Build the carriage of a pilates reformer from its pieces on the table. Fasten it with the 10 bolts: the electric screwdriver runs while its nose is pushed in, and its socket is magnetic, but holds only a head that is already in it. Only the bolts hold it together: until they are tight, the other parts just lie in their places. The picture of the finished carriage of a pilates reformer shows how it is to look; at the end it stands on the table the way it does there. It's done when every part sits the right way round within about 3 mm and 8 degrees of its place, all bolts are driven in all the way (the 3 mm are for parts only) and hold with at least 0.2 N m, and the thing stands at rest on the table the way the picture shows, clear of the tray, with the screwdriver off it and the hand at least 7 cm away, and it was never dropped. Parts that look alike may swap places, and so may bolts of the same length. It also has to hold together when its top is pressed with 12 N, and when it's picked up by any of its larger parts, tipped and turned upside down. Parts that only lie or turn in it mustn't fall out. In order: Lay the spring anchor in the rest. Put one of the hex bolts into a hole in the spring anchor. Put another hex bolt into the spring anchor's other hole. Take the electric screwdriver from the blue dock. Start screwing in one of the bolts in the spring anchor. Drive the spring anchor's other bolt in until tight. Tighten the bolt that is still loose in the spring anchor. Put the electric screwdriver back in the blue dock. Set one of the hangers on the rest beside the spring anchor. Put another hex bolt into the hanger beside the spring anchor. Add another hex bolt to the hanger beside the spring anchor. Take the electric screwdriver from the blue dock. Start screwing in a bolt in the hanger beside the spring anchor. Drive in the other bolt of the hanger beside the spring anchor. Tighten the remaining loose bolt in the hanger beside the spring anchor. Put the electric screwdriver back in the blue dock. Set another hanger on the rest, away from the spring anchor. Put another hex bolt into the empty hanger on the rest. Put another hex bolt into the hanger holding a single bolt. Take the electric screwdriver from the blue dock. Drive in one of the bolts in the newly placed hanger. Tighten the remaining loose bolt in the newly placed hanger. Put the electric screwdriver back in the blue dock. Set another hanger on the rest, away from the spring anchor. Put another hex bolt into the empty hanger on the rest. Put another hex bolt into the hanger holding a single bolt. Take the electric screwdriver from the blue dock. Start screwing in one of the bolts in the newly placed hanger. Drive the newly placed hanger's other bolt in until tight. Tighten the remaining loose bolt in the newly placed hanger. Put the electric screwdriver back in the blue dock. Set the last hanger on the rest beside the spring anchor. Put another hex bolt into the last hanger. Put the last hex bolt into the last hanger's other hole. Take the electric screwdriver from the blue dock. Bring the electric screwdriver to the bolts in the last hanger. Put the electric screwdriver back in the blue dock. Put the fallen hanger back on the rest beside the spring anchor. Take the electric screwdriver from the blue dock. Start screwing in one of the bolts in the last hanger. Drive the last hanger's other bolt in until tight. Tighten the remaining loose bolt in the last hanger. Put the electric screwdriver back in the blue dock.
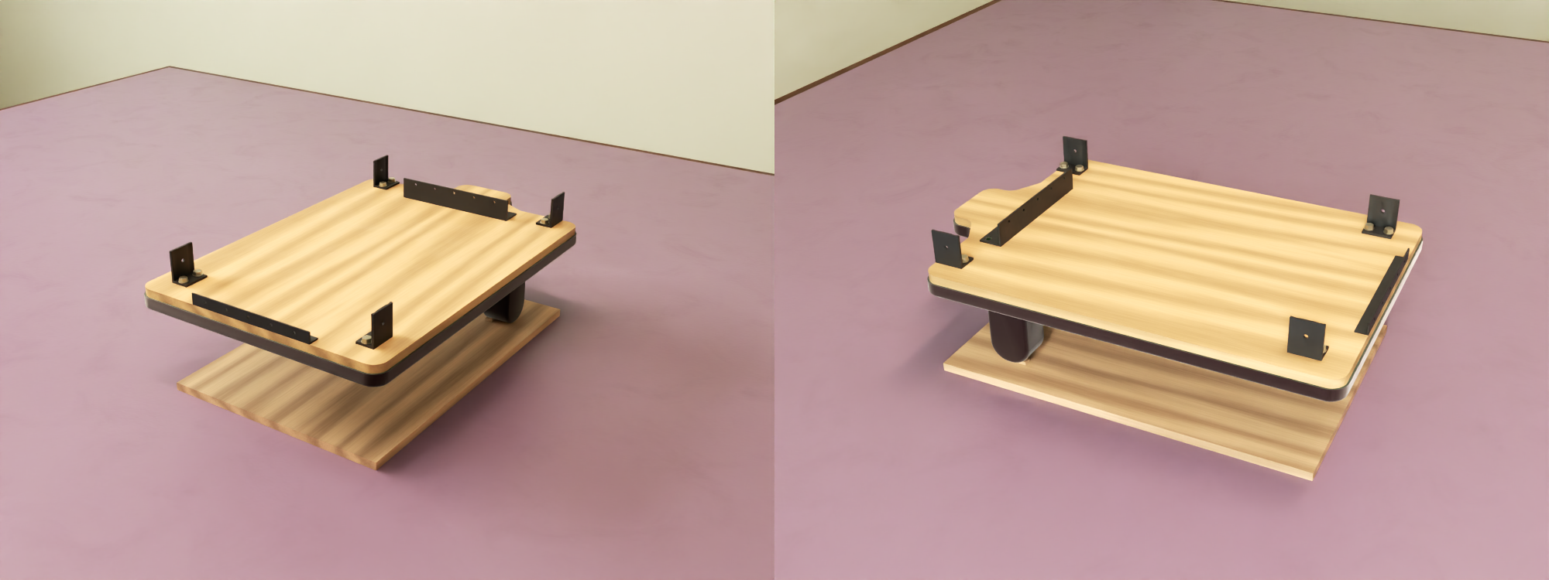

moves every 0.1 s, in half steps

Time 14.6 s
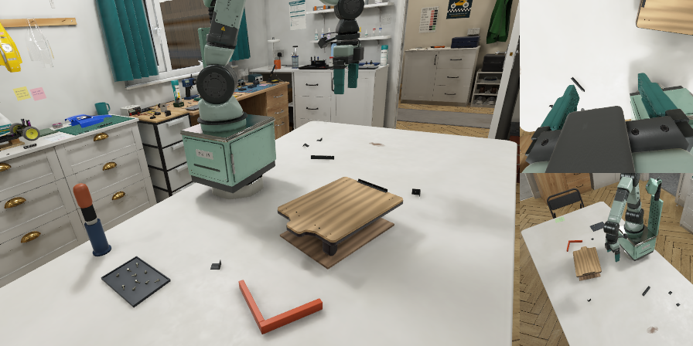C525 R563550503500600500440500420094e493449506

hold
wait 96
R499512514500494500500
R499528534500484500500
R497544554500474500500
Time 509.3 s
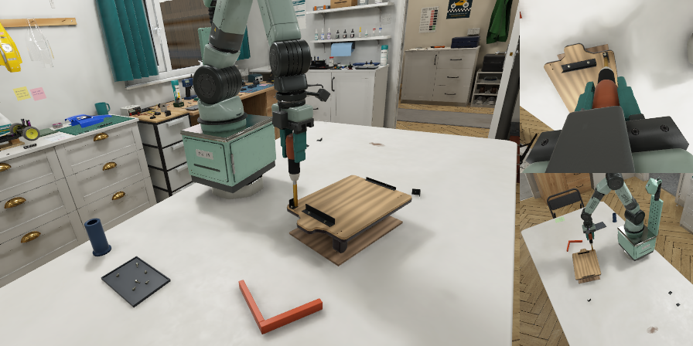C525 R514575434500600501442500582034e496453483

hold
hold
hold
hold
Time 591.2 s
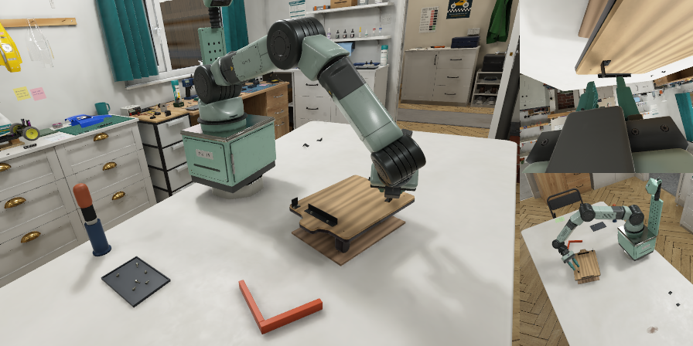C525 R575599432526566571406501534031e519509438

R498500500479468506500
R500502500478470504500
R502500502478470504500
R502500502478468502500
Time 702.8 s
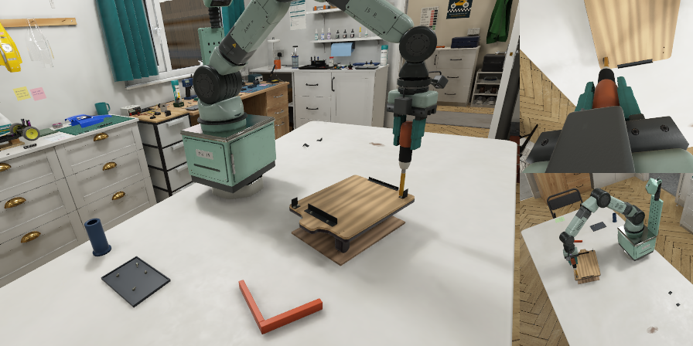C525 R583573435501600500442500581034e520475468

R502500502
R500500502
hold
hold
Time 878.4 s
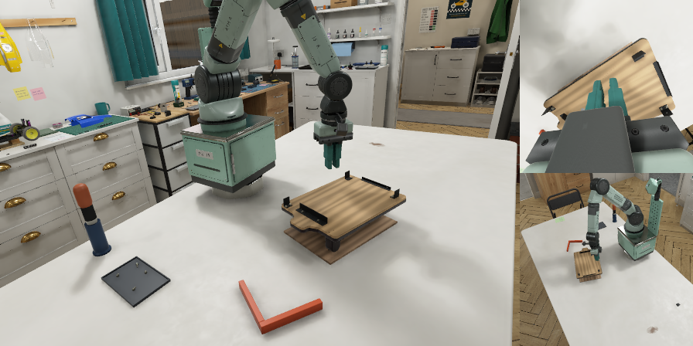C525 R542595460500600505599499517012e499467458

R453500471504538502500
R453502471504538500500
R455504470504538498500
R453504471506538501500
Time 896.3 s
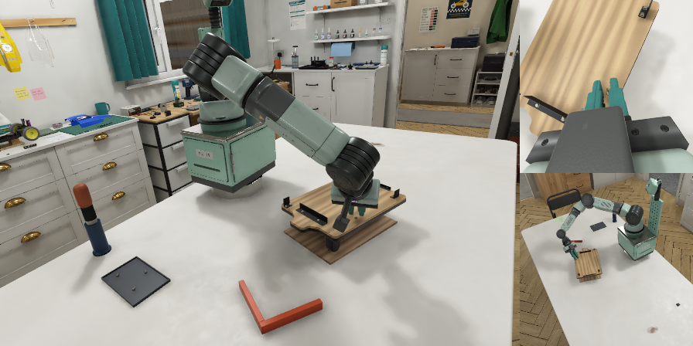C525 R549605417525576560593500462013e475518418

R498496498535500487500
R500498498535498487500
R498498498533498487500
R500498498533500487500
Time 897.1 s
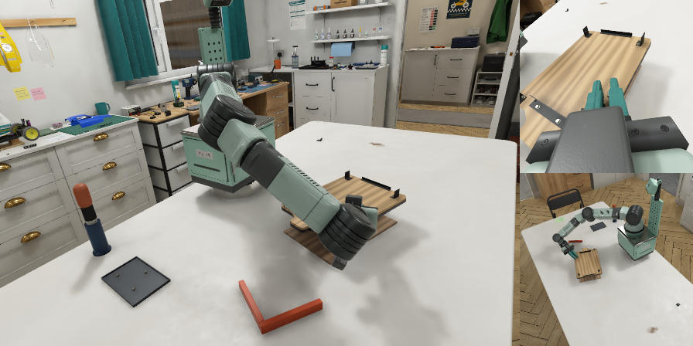C525 R548604415534534588593500464013e478547417

R500500500519500494500
R500500500513500495500
hold
hold
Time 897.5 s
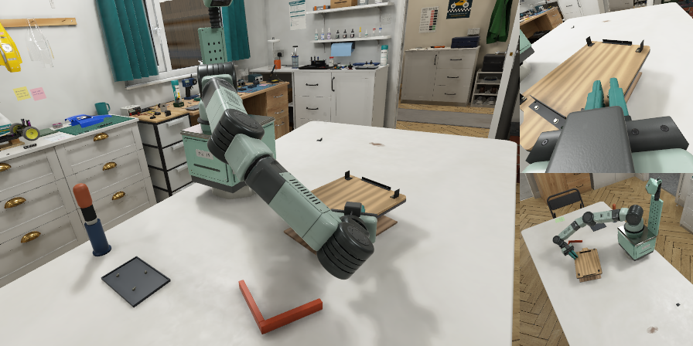C525 R548604415535523591593500464013e481554419

hold
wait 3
R500504500
R500510502
R500512502
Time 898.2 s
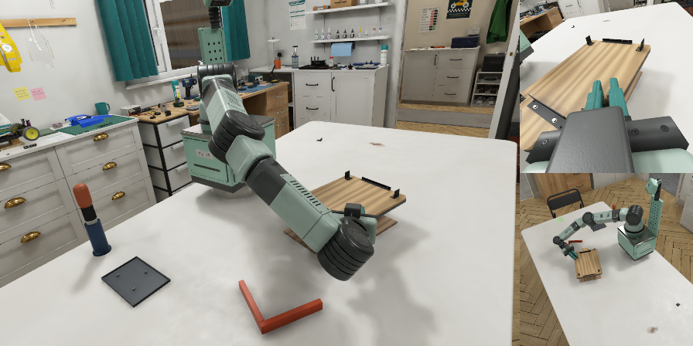C525 R548605415535523591593500464013e482555419

R500510500
hold
R500502500500500500487
hold
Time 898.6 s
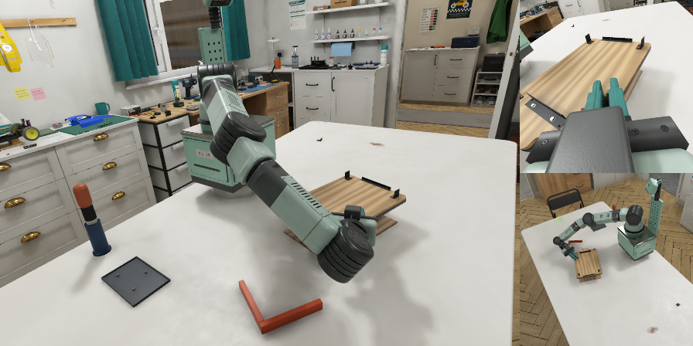C525 R548606415535523591593500464013e482556419

hold
hold
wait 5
Re504492500
hold
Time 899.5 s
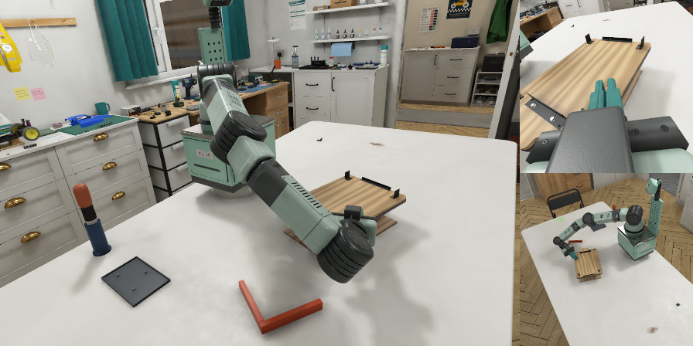C525 R548606415535523591593500464006e482555419

hold
hold
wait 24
R502494502
R506474505496506502500
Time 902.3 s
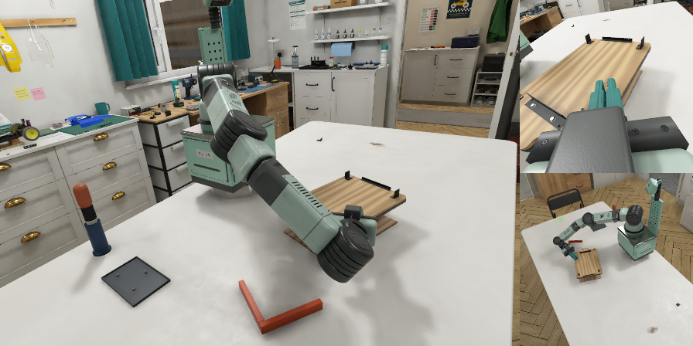C525 R549606416535523591593500464006e483554419

R509456509489514505500
R515456515483522508500
R520466522481526510500
R522476524479530510500
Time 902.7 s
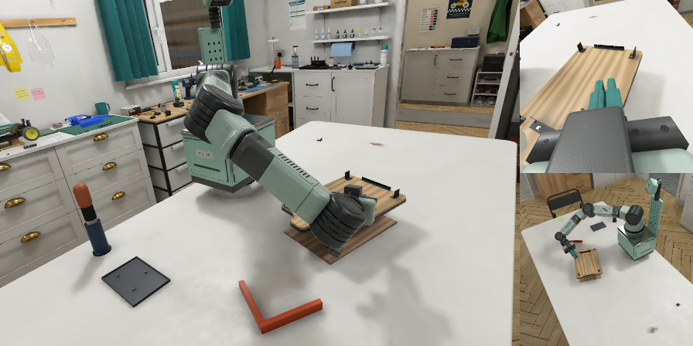C525 R551598418544532584589500454006e470537415

R522484524481530512500
R522488524481530514500
R522490526481530514500
R518492526483530514500
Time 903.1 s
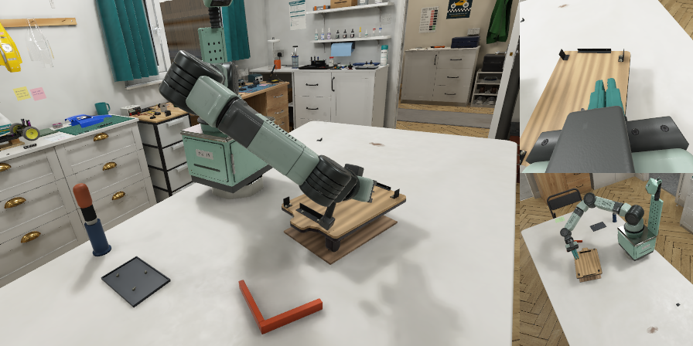C525 R557595424557549565575500434006e462521416

R517494528482530516500
R517496528484528519500
R515498530484528519500
R515500530486530519500
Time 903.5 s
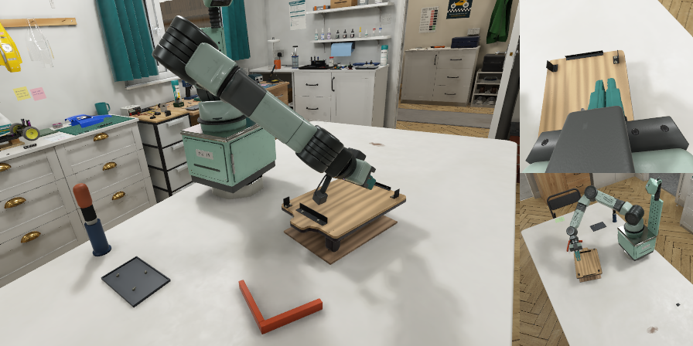C525 R560594429562562549561500421006e462506420

R515500530486530519500
R513502529488528521500
R511504531490528521500
R509504531490530521500
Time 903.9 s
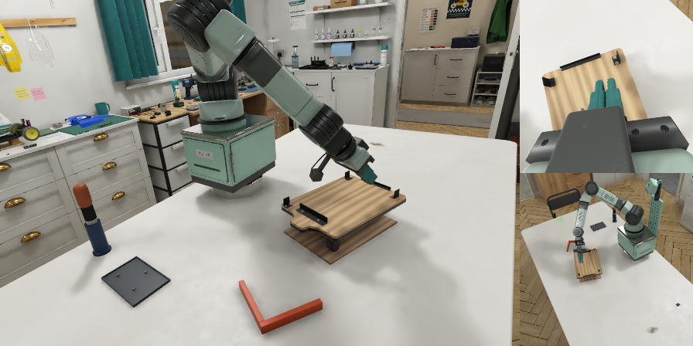C525 R563594436560576527541500409006e472492427

R507504531492530521500
R507504531492528523500
R507506533494528524500
R505506535496528524500
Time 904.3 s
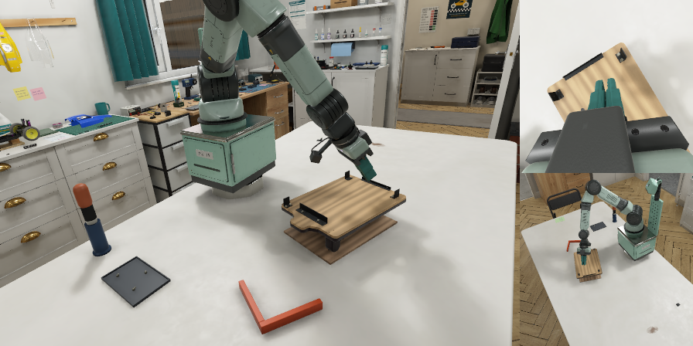C525 R565596443551586511520500402006e488479439

R503506536496530524500
R503508536498530524500
R501508536498528524500
R501508534500528524500
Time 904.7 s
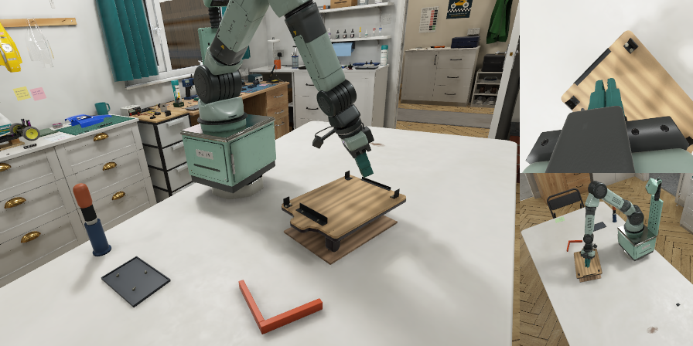C525 R565597451536593500499501400006e507471459

R499508536502530524500
R496512538502530524500
R494512538502528524500
R494512540504528522500
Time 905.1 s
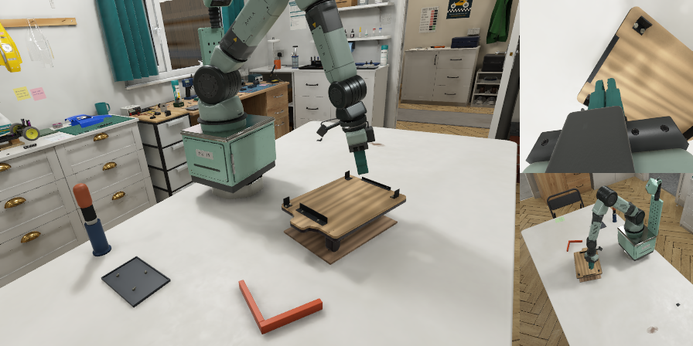C525 R565599457522598496480501402006e523470483

R492512539506528523500
R490514537506526521500
R493514533506522519500
R494514524505516513500
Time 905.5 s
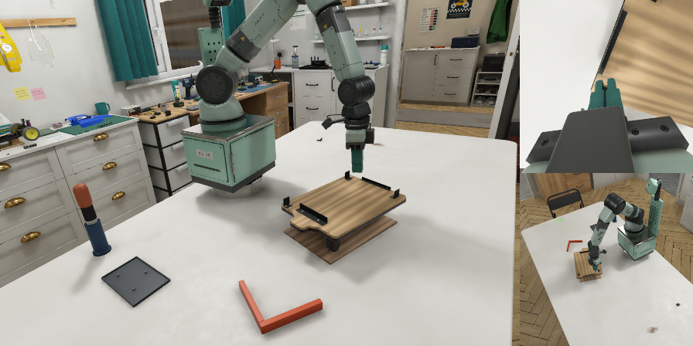C525 R563602466504600498459500409006e531474497

R496512516503512508500
hold
R500502504502502502500
hold
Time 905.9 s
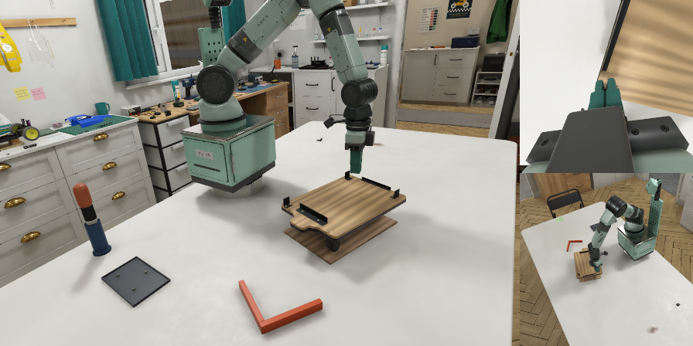C525 R563604468500600500454500411006e533476499

R500500500
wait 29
R500502500
R498508500
R498512500
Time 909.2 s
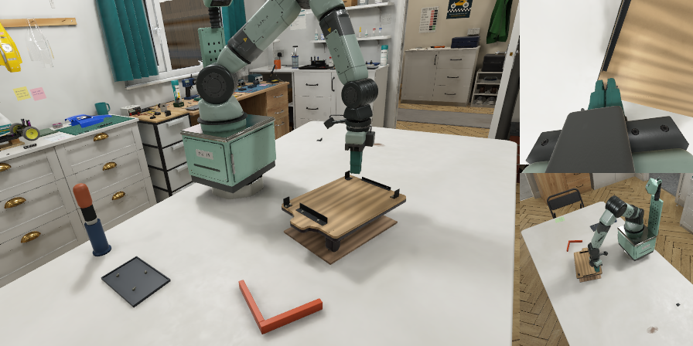C525 R563604468500600500454500411006e533476499

R498512500
R498510502
R498508502
R498506500
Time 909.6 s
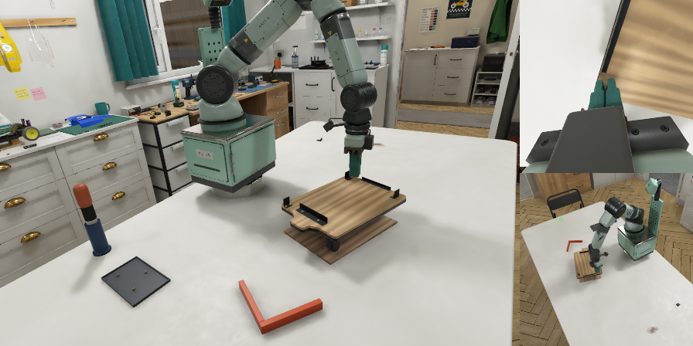C525 R562606468500600500454500411006e534477498

R500504500
hold
hold
hold
Re495496487
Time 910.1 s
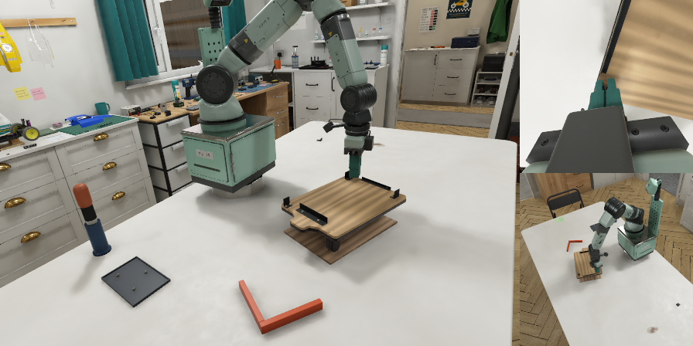C525 R562607468500600500454500411006e534478498

hold
hold
R500502500500500502500
R500504500
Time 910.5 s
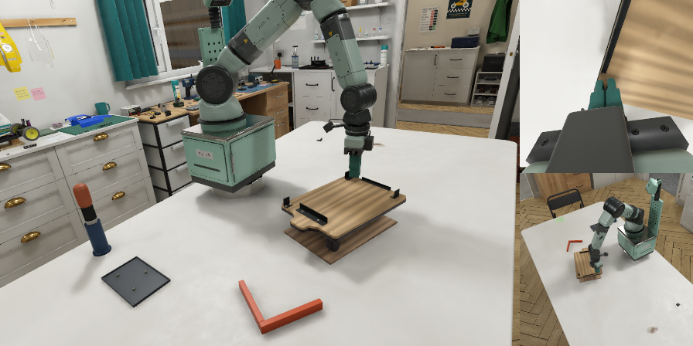C525 R562607468500600500454500411006e534477496

R500504500
R500504500
R500504500
hold
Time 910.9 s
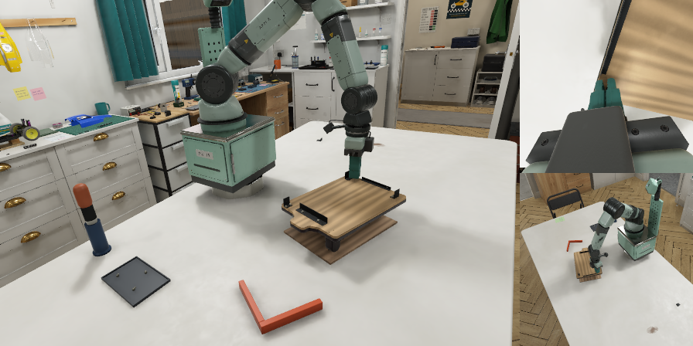C525 R562608468499600500454500411006e534478496

hold
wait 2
Re495496487
hold
R500500500
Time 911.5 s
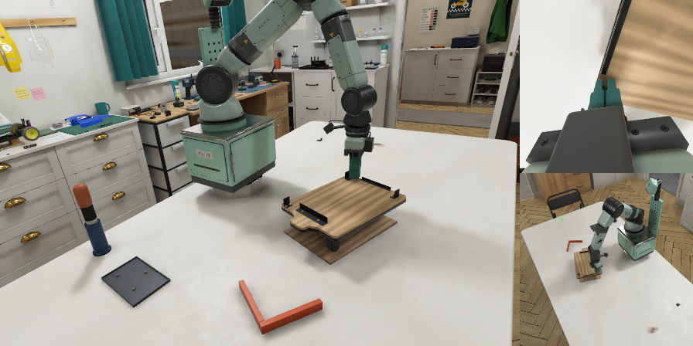C525 R562608468499600500454500411006e534478495

hold
R500502502
R500502500500500500514
R500502500500500500505
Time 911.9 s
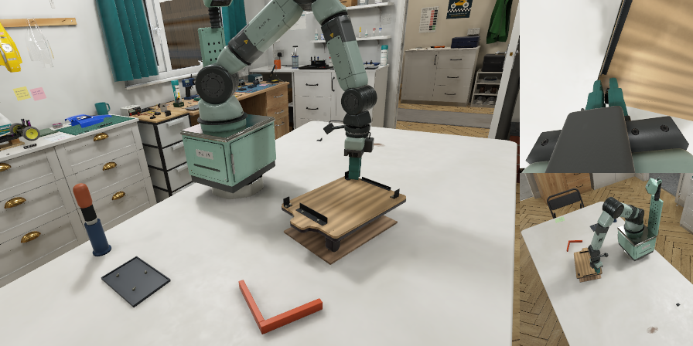C525 R562608469499600500454500411012e534478495

hold
R500496500
R500486500
R502472500
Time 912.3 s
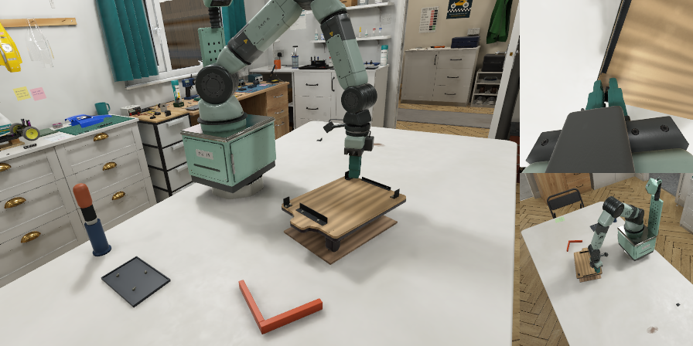C525 R562607469499600500454500411011e534477495

R504462498
R502472498
hold
hold
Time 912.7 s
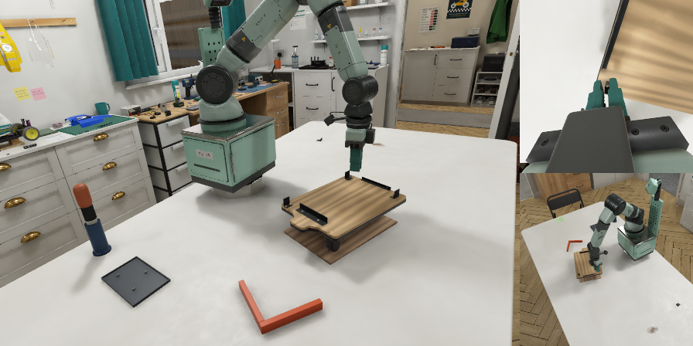C525 R563602468499600500454500411011e531474497

R500500500
Re492494479
hold
hold
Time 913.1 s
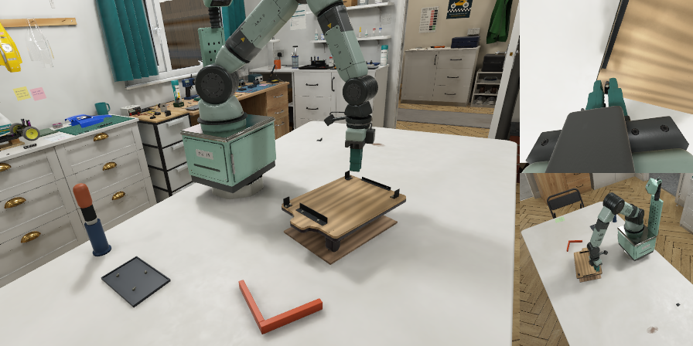C525 R563602468499600500454500411011e530473494

hold
hold
hold
hold
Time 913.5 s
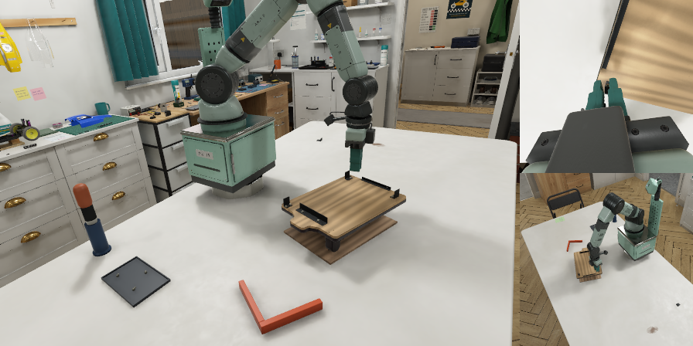C525 R563602468499600500454500411011e530473494

hold
hold
hold
hold
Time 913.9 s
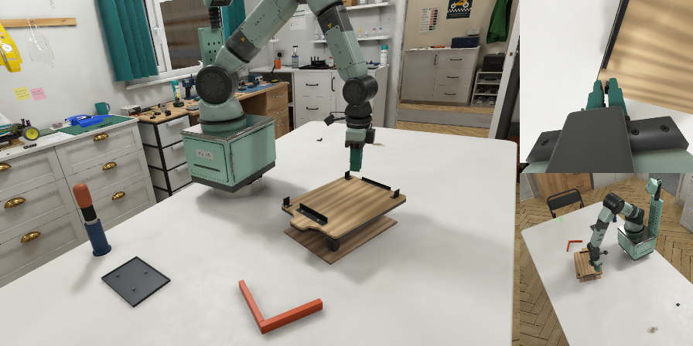C525 R563602468499600500454500411011e530473494

hold
hold
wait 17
R491488493500506500500
R479472484498516498500
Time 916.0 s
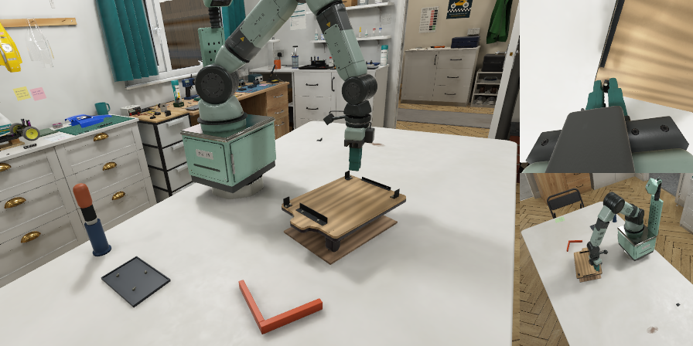C525 R562601468499600500453500412011e529473494

R468466473498526498500
R459472466498534498500
R453484463498536496500
R451490461496538496500
